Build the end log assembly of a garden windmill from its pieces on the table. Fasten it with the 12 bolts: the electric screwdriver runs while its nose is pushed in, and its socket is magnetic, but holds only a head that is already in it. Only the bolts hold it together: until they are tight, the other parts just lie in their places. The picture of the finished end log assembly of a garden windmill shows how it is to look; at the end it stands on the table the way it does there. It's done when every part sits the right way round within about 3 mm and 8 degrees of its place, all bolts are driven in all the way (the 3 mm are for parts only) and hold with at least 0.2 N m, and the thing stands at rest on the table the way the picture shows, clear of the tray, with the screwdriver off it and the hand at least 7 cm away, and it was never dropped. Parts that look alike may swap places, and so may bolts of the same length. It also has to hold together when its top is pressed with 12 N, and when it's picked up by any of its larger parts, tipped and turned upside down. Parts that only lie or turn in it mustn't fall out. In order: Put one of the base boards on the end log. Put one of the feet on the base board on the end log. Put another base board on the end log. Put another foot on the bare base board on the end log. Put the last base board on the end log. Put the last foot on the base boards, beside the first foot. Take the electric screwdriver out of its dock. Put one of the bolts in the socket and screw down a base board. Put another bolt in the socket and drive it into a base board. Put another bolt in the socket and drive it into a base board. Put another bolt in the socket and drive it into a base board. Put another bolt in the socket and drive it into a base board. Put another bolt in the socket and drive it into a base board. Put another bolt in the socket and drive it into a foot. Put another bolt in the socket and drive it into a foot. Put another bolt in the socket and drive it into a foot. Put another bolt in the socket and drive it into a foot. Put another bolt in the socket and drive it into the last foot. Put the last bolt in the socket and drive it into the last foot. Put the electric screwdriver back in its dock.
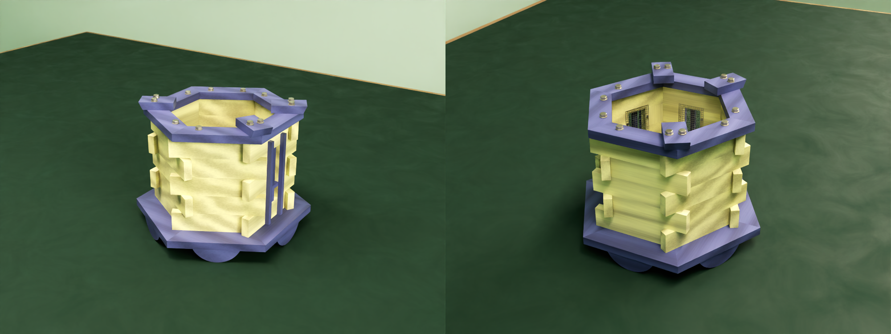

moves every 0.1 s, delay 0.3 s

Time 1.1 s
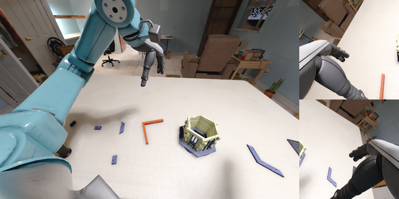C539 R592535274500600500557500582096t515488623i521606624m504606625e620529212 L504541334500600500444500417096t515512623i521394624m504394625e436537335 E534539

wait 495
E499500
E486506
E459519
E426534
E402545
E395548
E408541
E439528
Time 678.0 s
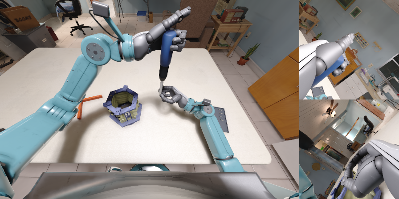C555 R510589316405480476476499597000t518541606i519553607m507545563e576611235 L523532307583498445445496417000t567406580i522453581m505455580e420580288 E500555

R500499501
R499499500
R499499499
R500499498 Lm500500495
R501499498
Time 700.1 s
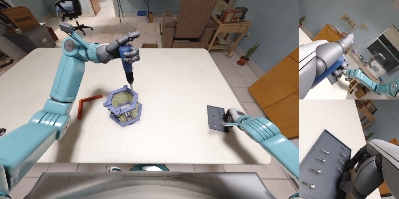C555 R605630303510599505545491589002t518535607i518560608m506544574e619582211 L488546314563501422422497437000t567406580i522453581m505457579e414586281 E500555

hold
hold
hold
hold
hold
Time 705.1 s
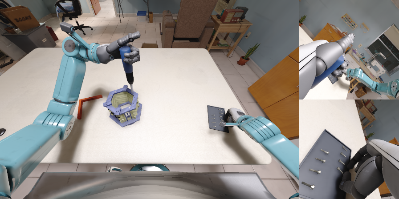C555 R605630302510599505545491589002t518535607i518560608m506544574e619582211 L490547312563505422422495437000t567406580i522454581m505457579e417586282 E500555

L526516485508500514500m500500495
L517511490505500510500
L507504496
L501497500m500500495
L499490500
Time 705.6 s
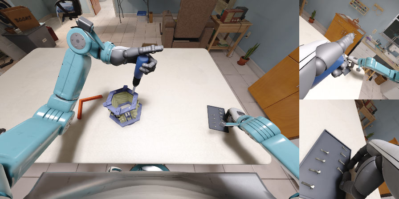C555 R605630302510599505545491589002t518535607i518560608m506544574e619582211 L503553305559530425425485436000t567406580i522454581m505458578e418582285 E500555

L495483502496500494500
L491479505493500488500
L488478508491500484500
L487478508491500484500
L488479506492500486500
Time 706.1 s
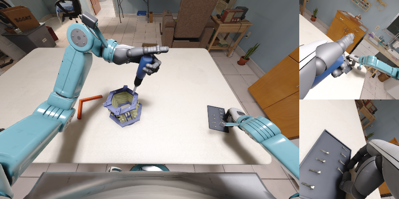C555 R605630302510599505545491589002t518535607i518560608m506544574e619582211 L503549304559527424425485436000t567406580i522454581m505458578e418582286 E500555

L491481505493500488500
L495488503496500492500
hold
L500499500500500500500
hold
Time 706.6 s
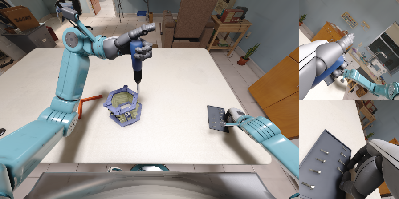C555 R605630302510599505545491589002t518535607i518560608m506544574e619582211 L498538308563501422422495437000t567406580i522454581m505458578e420586283 E500555

hold
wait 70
R498500500
R496500500
R495500499
R495499499
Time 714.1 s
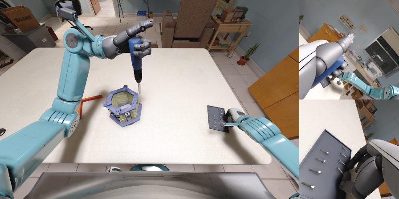C555 R604630302510599505545491589002t518535607i518560608m506544574e619583211 L498537308563498422422496437000t567406580i522454581m505458578e421586283 E500555

R496499499
R496500500
R497501500
R499502500
R500503500
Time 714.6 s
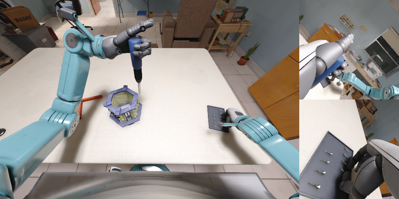C555 R602630302510599505545491589002t518535607i518560608m506544574e618584211 L498537308563498422422496437000t567406580i522454581m505458578e421586283 E500555

R500504500
R500504500
R500504500
R500503500
hold
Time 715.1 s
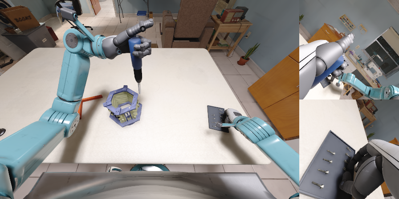C555 R601631302510599505545491589002t518535607i518560608m506544574e617585211 L498537308563498422422496437000t567406580i522454581m505458578e421586283 E500555

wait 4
R500501499
hold
R500501500
R500502500
hold
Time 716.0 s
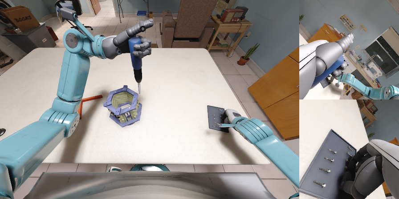C555 R601632302510599505545491589002t518535607i518560608m506544574e617585211 L498537308563498422422496437000t567406580i522454581m505458578e421586283 E500555

R500502499
R500501498
R499501498t500501501i500497500
Rt500501500i500498499
R499501499t500503499i500496498m500500498
R499501498501500502500t501505498i501495497m500500497
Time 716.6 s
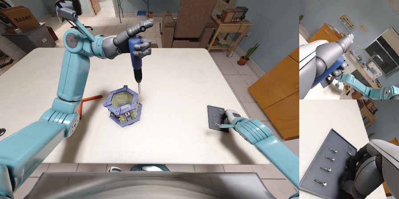C555 R601633302510599505545491589001t518536606i518560608m506544574e617585211 L498537308563498422422496437000t567406580i522454581m505458578e421586283 E500555

R499501498502500504500m500500497
R500500498503499506500m500500497
R500500498503499508500i500498500m500500497
R500501497501499509500t500501500i500499500m500500497
R500502498500500509500i500499501m500500497
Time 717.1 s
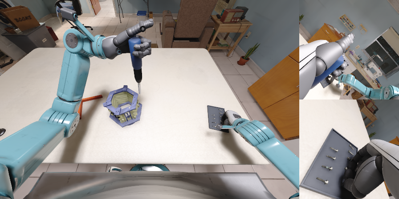C555 R601633301505600507545491589000t518540604i519554606m507544571e616584208 L498537308563498422422496437000t567406580i522454581m505458578e421586283 E500555

R499503498499500509500t499500501i500500501m500500497
R499503498499500509500m500500498
R499502498499500506500t500500501m500500501
Rt501499500i500500499
Rt501498500i500501500
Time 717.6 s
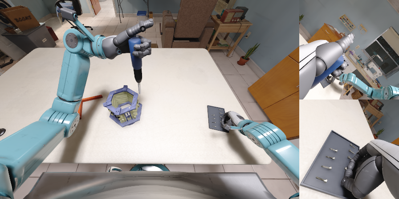C555 R600633300488599508546498589000t518541605i519554606m507544566e618580205 L498537308563498422422496437000t567406580i522454581m505458578e421586283 E500555

R500501499t501497500i500502500
Rt500497500
hold
Ri499502500
hold
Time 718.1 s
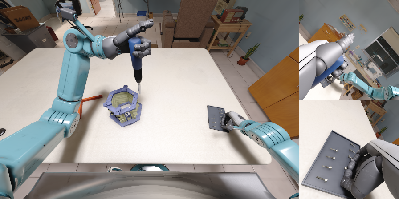C555 R600633300486599507546500589000t519539604i519556606m507544568e618580205 L498537308563498422422496437000t567406580i522454581m505458578e421586283 E500555

hold
Rt500499501
hold
Rt499499502i500500502m500499507
Rt499500501i500501501m500499506
R500501500t499502500i500499500m500500503
R500502500t500505499i501496499m500500497
hold
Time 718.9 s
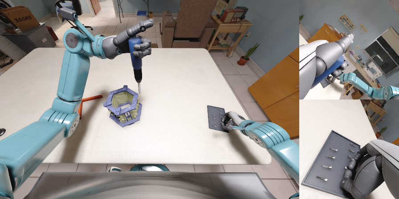C555 R600633300486599507546500589000t518537605i519557606m507543571e618580205 L498537308563498422422496437000t567406580i522454581m505458578e421586283 E500555

Rm500500497
Rt500501500i500499500m500500497
Rt499498501i499502501m500500497
Rm500501498
Rm500501501
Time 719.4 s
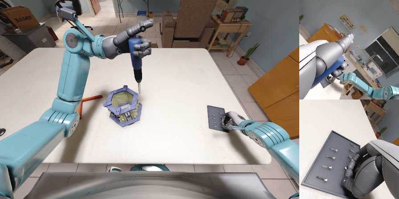C555 R600633300486599508546500589000t518541604i520555606m507543569e618580205 L498537308563498422422496437000t567406580i522454581m505458578e421586283 E500555

Rt500497502m500500503
Rt500498501m500500504e444553488
Rt500499501
Ri500499500m500500501
R499501499t500501500m500500499
